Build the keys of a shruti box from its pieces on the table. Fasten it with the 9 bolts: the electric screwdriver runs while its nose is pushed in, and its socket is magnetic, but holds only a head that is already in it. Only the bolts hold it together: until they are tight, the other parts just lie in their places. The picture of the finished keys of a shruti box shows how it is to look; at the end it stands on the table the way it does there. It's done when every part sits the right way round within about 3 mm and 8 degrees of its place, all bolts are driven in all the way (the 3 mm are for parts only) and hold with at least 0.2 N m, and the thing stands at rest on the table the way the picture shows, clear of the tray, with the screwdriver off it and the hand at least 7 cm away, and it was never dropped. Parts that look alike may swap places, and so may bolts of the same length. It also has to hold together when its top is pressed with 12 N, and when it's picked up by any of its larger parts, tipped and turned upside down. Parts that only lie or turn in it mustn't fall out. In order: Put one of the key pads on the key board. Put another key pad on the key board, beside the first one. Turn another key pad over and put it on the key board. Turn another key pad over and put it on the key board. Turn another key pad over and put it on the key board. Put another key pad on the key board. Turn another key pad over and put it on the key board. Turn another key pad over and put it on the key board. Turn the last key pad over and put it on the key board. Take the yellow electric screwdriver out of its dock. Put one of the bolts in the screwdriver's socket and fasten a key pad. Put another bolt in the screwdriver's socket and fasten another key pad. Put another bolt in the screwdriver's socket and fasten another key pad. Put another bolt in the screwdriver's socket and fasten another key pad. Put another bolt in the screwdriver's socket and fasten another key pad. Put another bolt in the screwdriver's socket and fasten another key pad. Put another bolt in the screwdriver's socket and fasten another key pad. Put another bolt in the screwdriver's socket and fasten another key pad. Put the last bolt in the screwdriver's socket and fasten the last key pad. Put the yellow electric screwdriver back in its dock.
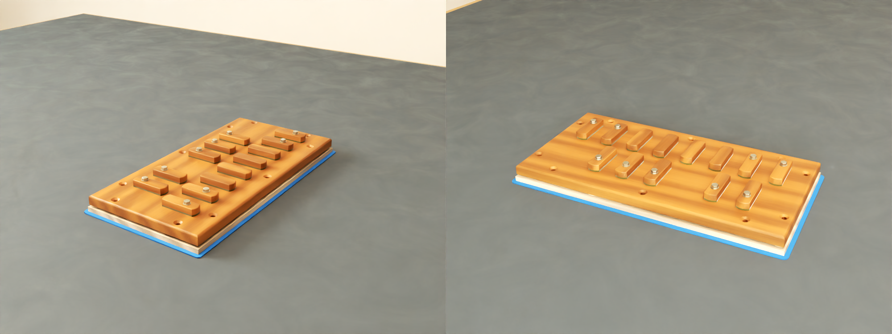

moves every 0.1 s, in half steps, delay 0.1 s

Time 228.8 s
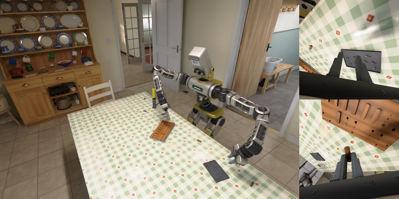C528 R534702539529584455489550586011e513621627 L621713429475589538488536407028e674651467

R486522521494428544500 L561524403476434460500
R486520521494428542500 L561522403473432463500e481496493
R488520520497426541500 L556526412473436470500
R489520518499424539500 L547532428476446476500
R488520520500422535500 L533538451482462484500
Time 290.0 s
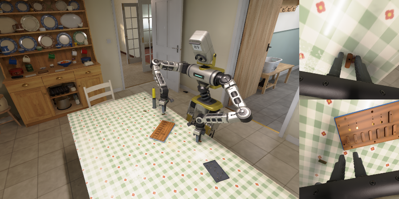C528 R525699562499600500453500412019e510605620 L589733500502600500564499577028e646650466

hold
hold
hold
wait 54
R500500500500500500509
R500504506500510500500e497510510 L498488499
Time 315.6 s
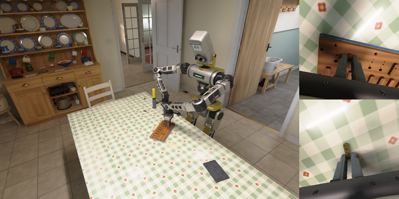C528 R531732603500600499466501594010e517635660 L535729545499600500453500412011e583647497

L501504498500500500508
hold
hold
hold
R500488500 L500490500
R501472498500498500500 L501474498500498500500
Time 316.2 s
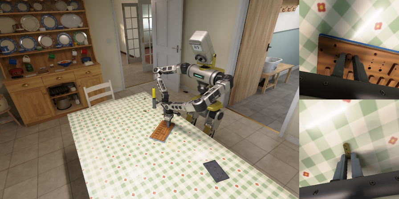C528 R531732603500600499466501594010e517635660 L535729544499600500453500412019e583647497

R504462480494482498500 L502464492508482502500
R508458459487462494500 L506466485517460507500
R510458434479442492500 L510472478526442510500
R513464418473428492500 L511478474533430509500
R512466412470422496500 L513480470538424505500
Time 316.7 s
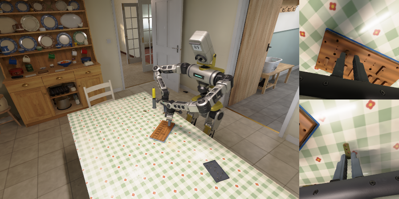C528 R533722595504600491443510581010e516631660 L536721542493599511477509403019e589645488

R512466414467420499500 L513480470543424502500
R514464415463422504500e485484467 L513480470545426496500
R515464417461424506500 L514480473548428493500
R515462417460424509500 L514480473549430489500
R512462412457426513500 L515480471552434486500
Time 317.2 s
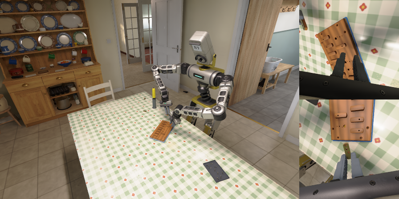C528 R537713572519593469405525517010e512628650 L540715534476590537543544421019e611650473

R512462414453428518500 L517480469555436480500
R511462416453430520500e493502467 L517476469557440477500
R511462418452434524500 L516474471557444475500
R511460416449436527500 L513476468560446471500
R511460416446438530500 L513478468563450468500
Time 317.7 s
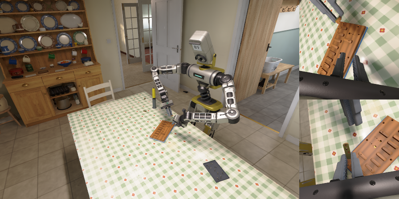C528 R540703548532580449415501448010e509629641 L544709526462570560582555488019e630653468

R510460413445440532500 L515476471564454466500
R509462415444444536500 L516476471567460463500
R511462418442448537500 L518474468567464461500
R509460417439452539500 L516472465568468459500
R508460415438456543500 L516472467570472458500
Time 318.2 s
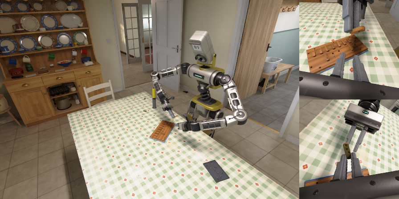C528 R543692525543561433460446426010e511640631 L547702517452542577587513547019e643656469

R509462415437460545500 L516472467571478456500
R512464420439464545500 L516474465571484454500
R512468437449472540500 L516474465571490454500
R507476454461482528500 L516474467571494454500
R503486474477490516500 L516472467572498452500
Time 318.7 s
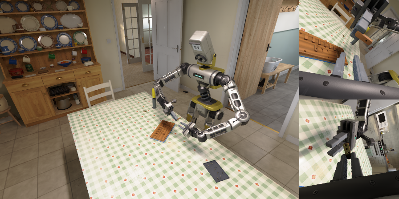C528 R546682504550539422510408461010e517656619 L552694508447510584567444548019e646659471

L516472465572504452500e487506502
L517474463571510454500
L515474463571514456500
L510478478558514463500
L501480496541512472500
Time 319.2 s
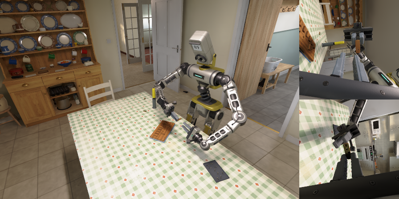C528 R546680501551534421518406471010e519658616 L556687498448476582533406493019e643662472

L492482512525510484500
L485486523
L486492519502502499500
L493496509
hold
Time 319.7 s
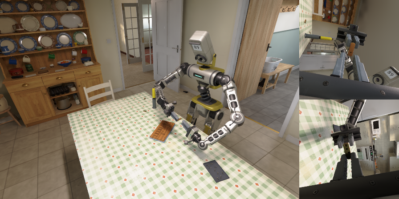C528 R546680501551534421518406471010e519658616 L554683500450465579518406470019e641663473

hold
hold
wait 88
L493494509
L487486517500498500500
L483484522
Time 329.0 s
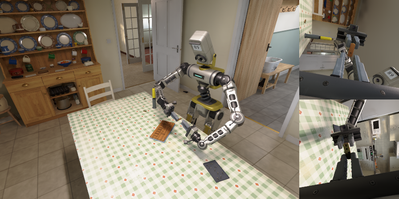C528 R546680501551534421518406471010e519658616 L554683501450465579518406471019e641663473

L488488521
L491492516
L496498505500500500481
hold
L500500500
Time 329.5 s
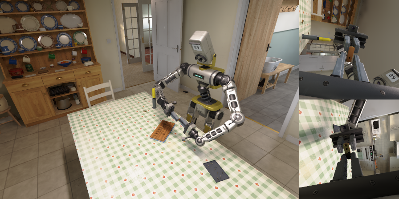C528 R546680501551534421518406471010e519658616 L551680505450465579519406471019e641663473

hold
hold
hold
R500500500500500500518
hold
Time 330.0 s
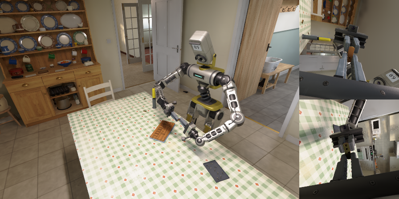C528 R546680501551534421518406471010e519658616 L551680505450465579519406471011e641663473

hold
hold
hold
R493496510
R482490526
R471492544511506491500 L504504493498500499500
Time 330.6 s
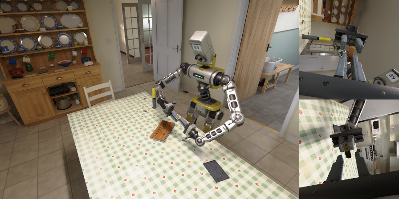C528 R545679502551534421518406471028e519658617 L551680505450465579519406471011e641663473

R464502554527512479500e478466548 L508512486494500500500
R459516565541522466500 L494528500470496498500
R456528575552530455500 L471544523441494496500
R454532581558536450500 L459552536420498496500e489454472
R451530578560540450500 L454554537414502494500
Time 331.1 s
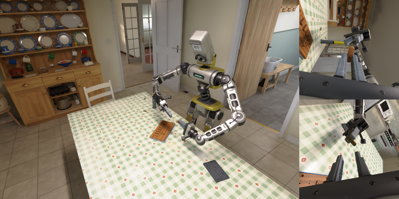C528 R534683519547546425484421441028e514650631 L548687507447491584517401500011e641660471

R450532579559544452500 L455556533412506494500
R452536582559548454500e493452548 L460558532412512494500
R452534582556552456500 L460556532413518492500
R453530578555554460500 L458554532416522489500
R455528577553556461500 L460552530419528485500
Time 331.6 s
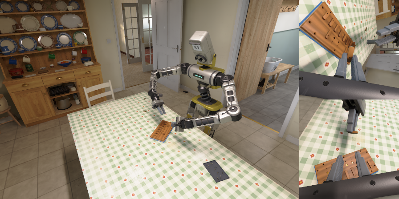C528 R521692541540565436430477432028e512638644 L536703517458560569517431570011e628645465

R457528579552560463500 L463550527419534483500
R457530579552562465500 L464548523421536478500e351428572
R459532580549564468500e505470526 L467546522424538474500
R456534581547568472500 L472546517435534473500
R454532581545570473500 L479546517450528478500
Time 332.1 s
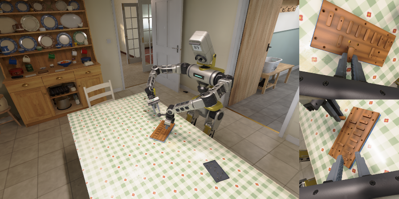C528 R510700563531581450405526483028e513630653 L526716523490598519538486592011e591627480

R454530581544572475500 L488546513471518485500
R454528581543574479500 L494540507488510492500
R454528581540576482500 L498526501497504497500
R454530581538576484500
R452528580537578488500e505484512
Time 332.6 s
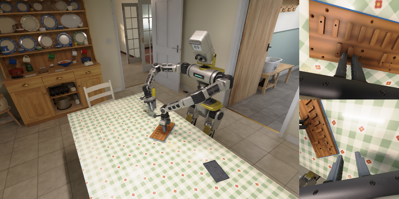C528 R497708585520592467427537558028e515625660 L524725525501600500548500588011e578632497

R452526580536580491500 L502500501
R452526580533580495500
R452528582530582496500
R448526579529582500500
R448528579528582504500
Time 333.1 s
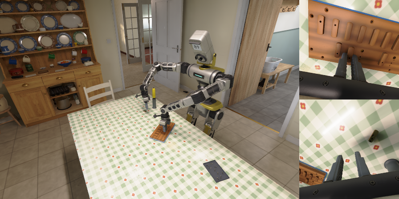C528 R484715607509599486492515599028e517623663 L524725525501600500548500588011e578632497

R453532572523574507500
R460536559517562507500
R475538537511538505500
R491536516505516504500
R499524504501506502500
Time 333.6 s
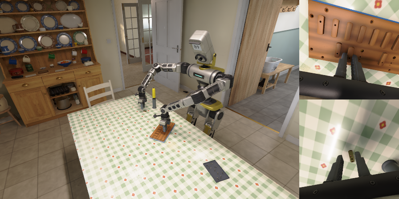C528 R474724622500600500543500590028e516625661 L524725525501600500548499588011e578632497

hold
hold
hold
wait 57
R502506501 L500504500
R506520500 L502508499
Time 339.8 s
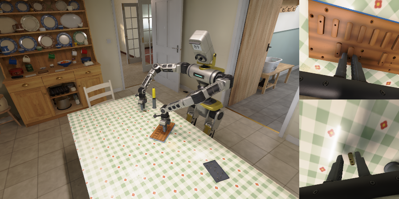C528 R474726622499600500545500589028e516626660 L524725525501600500548499588011e578632497

R507528498 L502510499
R504528499 L499508498
R502520501 L498506499
L499506502
L500508500
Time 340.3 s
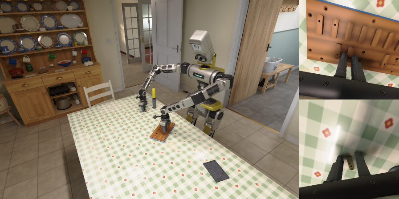C528 R475733622500600500545500589028e515629658 L524727525501600500548499588011e578633498

L500508500
L500506500
hold
hold
R500500500500500500471
hold
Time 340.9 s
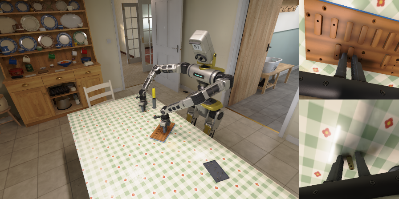C528 R476732622499600500545500589023e515629658 L524728525501600500548499588011e578634498

hold
hold
hold
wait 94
L498502499500500500515
L498502499500500500508
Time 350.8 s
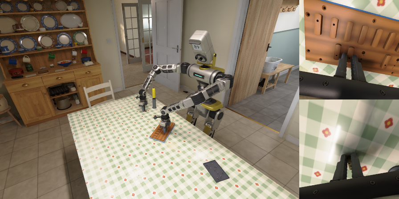C528 R476732622499600500545500589011e515629658 L524729525501600500548499588011e578634498

hold
hold
L500500500
R502484499 L500486500
R505466495 L502470501501498502500
